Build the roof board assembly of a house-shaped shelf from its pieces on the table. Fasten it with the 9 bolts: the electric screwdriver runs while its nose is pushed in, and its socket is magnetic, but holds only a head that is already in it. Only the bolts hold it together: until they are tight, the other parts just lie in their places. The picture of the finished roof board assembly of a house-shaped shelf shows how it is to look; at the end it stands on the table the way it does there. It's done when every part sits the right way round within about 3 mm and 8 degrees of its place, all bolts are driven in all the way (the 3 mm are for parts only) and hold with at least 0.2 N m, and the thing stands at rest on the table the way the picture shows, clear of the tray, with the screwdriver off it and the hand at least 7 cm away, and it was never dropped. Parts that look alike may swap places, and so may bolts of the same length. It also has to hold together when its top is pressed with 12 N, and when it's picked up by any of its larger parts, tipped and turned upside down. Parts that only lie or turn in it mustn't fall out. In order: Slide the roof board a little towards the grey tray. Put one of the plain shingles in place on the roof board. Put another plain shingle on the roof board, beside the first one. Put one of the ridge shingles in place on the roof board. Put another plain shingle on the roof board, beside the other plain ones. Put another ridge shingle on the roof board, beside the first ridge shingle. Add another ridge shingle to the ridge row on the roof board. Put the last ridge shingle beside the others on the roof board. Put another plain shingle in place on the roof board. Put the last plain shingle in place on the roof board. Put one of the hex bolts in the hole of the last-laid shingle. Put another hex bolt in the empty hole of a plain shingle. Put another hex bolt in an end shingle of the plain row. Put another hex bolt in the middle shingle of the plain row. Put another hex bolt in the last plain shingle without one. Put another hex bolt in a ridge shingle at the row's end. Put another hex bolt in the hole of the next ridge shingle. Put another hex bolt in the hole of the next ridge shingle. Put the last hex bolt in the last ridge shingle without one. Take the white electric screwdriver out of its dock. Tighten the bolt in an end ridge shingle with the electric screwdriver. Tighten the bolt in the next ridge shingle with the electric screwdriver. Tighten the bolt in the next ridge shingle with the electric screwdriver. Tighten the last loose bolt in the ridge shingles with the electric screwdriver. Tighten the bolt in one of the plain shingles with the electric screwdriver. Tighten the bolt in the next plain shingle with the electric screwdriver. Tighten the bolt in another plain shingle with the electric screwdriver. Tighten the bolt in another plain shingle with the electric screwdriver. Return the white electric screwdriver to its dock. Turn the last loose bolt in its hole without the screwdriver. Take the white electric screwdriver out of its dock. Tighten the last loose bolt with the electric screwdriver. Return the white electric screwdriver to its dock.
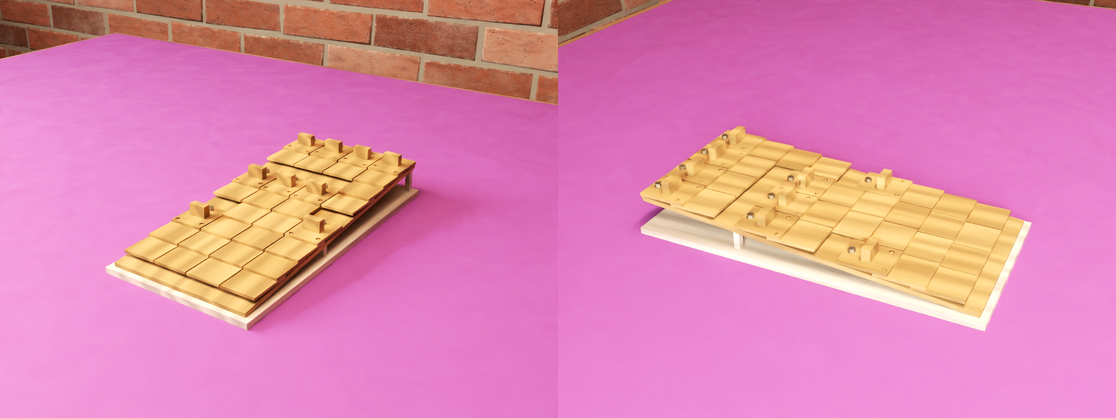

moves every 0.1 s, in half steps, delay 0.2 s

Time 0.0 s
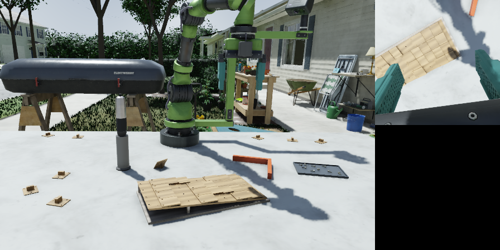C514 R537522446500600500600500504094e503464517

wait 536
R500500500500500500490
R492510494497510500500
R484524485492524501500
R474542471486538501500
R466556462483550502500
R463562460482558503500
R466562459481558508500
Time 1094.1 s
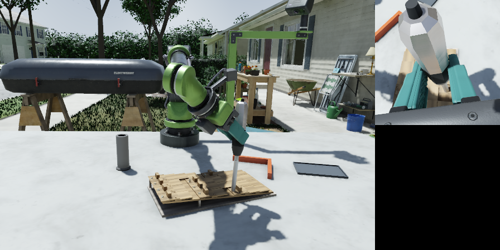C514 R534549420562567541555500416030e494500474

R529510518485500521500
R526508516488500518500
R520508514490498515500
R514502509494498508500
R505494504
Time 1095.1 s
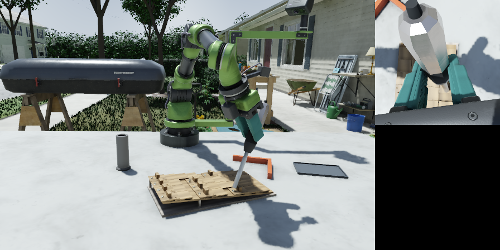C514 R544549426542586527555500416030e506485486

R434476483508550481500
R426482489508554478500
R424484495503556477500
R422486501501556477500
R418490503499556479500
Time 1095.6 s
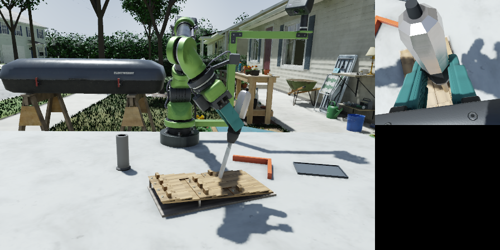C514 R530542423563577512518500402030e496477492

R421492505498552480500
R430492507497546482500
R451502506497532487500
R475514505498518493500
R489512504
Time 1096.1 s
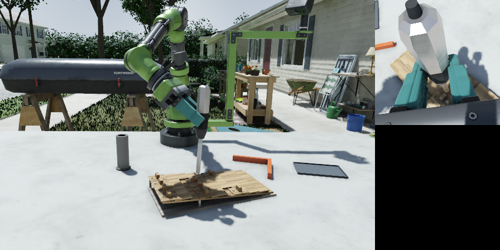C514 R509539424574563476469500405030e488468504

R496504502
R500500500500500500500
hold
hold
R500498500498500499500
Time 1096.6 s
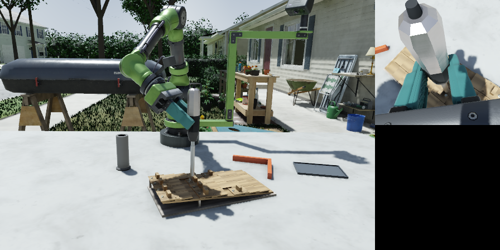C514 R505542425573561469461500408030e487468505

hold
hold
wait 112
R502500504499500502500
R503504513493500505500
R505508522488500508500
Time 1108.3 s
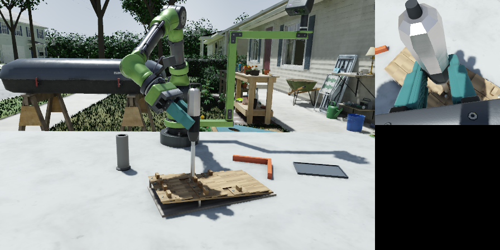C514 R505542425573560468461500408030e487468505

R504512527487500510500
R503510525488500508500
R501506514493500505500
hold
hold
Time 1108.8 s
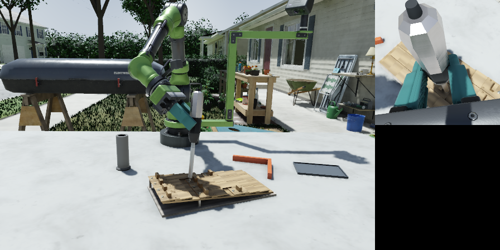C514 R506545431569562462461488409030e489464512

R500500500
hold
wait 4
R498502499
R497504500
R497504500
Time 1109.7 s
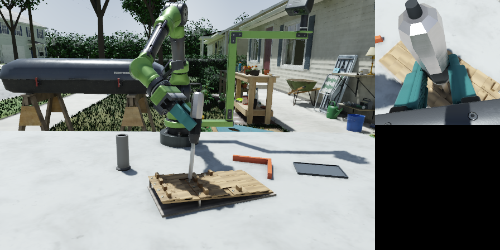C514 R507545431568562462461487409030e489464512

R500506500
R498508499
R497510500
R497510500
R499510502
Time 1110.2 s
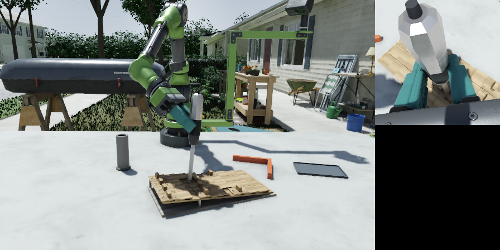C514 R506546430569562462461487409030e488465511

R497510497503500500500
R491508492507500495500
R487506487511500493500
R487504484512502492500
R489506486511504493500
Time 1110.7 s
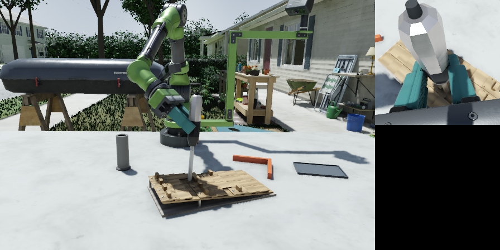C514 R505547430570562464462490408030e488466509

R490508490507502495500
R492508494504502498500
R497510497
hold
hold
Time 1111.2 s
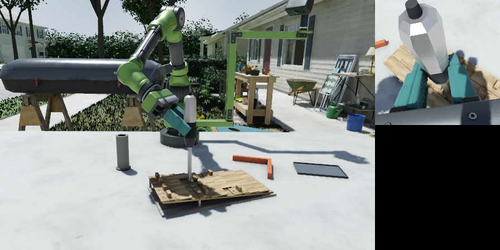C514 R503546427574560469461500408030e486469504

hold
hold
hold
hold
hold
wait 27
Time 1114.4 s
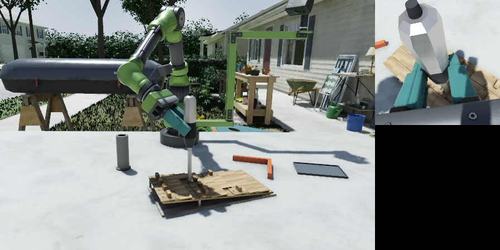C514 R503547427574560469461500408030e486469504

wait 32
R498508499499494502500
R498508499499484502500
R500508500499474502500
R499508502499464502500
R499508502499456502500
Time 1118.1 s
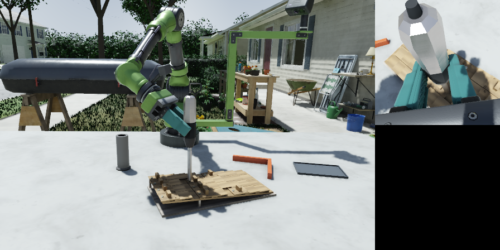C514 R503546427576559473466501406030e485470502

R497508500499452502500
R497508500499452502500
R497510500499452502500
R498510499499452502500
R498510499497452500500
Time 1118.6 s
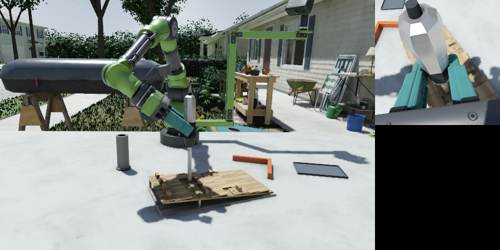C514 R503546427580559505505501400030e480479491

R497510500497454500500
R497510500497460500500
R497510500497468500500
R497508500497478500500
R498508499497488500500
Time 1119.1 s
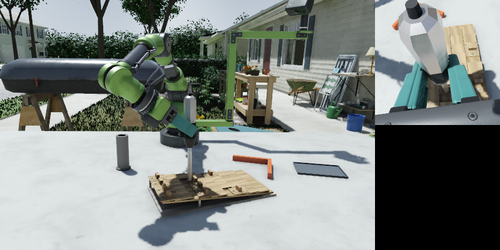C514 R503547427571559538546501411030e476493479

hold
hold
R498508499
hold
hold
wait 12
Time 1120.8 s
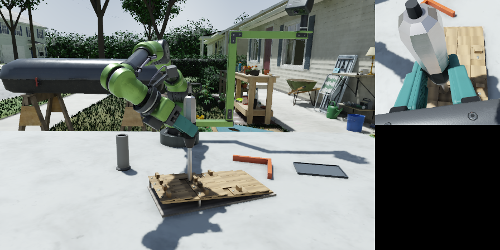C514 R503547427567559545555500417030e475498477

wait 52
R498508499497498503500
hold
hold
hold
R498508499
R500504500
R499502502496500499500
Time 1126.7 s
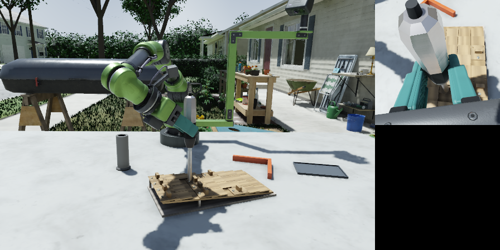C514 R503547427567559545556500417030e476498477

R493498502497500495500
R485498506494500488500
R478500508492500481500
R474502510492498478500
R472502508492498478500
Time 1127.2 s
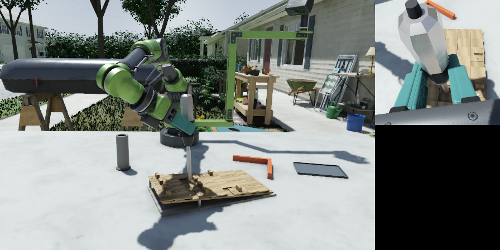C514 R501546428570556543556495417030e474497478

R470504509492498478500
R470504509491496477500
R472504508494496479500
R478502505495498483500
R485500503496498489500
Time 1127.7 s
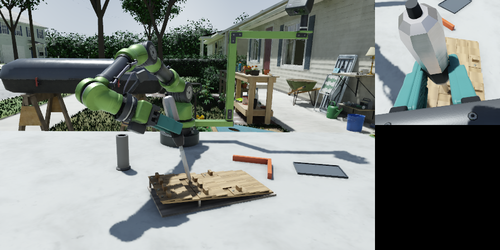C514 R493547431580543542555476420030e465499479

hold
R502496501
R502494501
R499494502
R499492502
